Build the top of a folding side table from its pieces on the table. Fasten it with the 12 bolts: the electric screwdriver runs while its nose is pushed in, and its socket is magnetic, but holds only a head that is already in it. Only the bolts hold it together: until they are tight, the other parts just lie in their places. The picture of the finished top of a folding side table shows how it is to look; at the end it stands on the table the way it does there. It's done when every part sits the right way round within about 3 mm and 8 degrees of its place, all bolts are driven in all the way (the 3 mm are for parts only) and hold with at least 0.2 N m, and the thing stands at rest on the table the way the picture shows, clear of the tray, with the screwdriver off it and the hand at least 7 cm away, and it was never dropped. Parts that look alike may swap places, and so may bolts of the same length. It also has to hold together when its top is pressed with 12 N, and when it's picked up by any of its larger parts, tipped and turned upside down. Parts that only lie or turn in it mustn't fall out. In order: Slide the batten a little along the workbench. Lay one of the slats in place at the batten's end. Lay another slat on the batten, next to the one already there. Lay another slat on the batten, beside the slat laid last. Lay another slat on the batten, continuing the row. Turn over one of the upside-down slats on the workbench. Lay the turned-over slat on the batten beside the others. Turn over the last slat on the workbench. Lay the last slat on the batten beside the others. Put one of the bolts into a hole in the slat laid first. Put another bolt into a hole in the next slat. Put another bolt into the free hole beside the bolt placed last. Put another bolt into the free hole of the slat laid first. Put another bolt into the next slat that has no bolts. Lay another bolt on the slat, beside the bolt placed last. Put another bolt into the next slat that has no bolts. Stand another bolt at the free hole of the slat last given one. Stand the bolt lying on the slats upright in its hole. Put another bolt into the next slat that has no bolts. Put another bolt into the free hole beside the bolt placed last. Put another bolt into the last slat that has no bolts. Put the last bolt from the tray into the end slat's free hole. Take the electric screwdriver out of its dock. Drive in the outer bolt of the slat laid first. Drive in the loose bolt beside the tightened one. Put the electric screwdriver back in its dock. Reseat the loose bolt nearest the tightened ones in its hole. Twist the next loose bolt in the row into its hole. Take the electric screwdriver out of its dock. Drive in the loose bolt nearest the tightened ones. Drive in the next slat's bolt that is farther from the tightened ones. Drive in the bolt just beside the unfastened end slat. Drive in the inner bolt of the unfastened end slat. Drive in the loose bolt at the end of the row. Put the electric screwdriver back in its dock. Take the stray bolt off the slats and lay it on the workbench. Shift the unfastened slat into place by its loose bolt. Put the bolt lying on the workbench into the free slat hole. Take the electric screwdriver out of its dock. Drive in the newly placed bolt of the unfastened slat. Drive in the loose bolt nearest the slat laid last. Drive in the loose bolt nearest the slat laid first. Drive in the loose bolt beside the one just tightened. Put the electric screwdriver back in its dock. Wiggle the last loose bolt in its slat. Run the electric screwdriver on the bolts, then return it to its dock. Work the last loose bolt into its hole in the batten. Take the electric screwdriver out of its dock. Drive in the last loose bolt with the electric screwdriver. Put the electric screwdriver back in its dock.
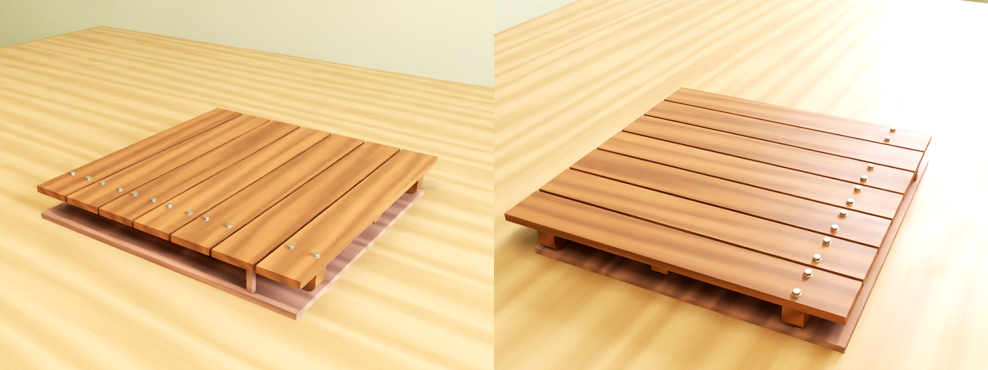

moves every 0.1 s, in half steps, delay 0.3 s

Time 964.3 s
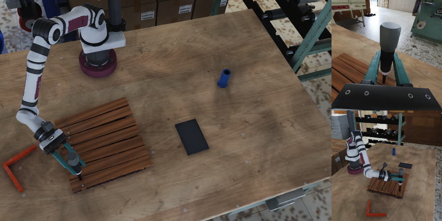C558 R454758348570529435432500427029

hold
hold
hold
R500496500
R500492500
R500486500
R500482500
R500486500
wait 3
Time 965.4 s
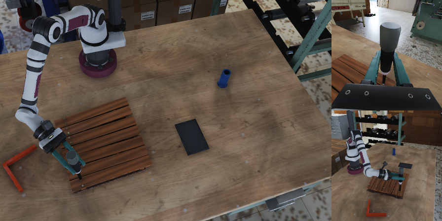C558 R454755348570529435432500427029

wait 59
R498496500
R498490500
R502484500
R506478499500498500500
R516472499500496500500
R533466500500494500500
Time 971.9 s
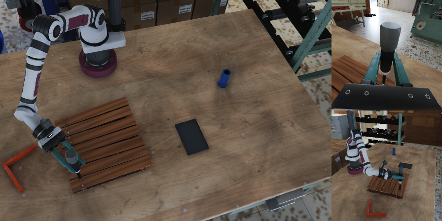C558 R454753348570529435432500427029

R549466503498492500500
R570472504498486500500
R587480507500482498500
R598484513500482498500
R603486518500480500500
